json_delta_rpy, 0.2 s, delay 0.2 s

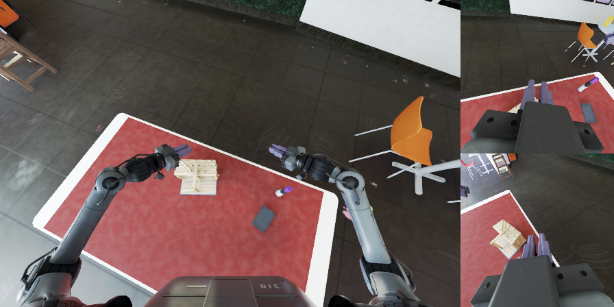R 480 -192 501, 60 60 -53, 71 -71 0, 10. L 480 190 504, 60 -60 -53, -71 -71 0, 13. Base. Head 0 69. Camera 216 0 1125, 36 0 -93, 0 -100 0

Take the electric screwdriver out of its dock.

{"base": {"forward": -2.1, "left": -6.4, "turn_left": -2.5}}
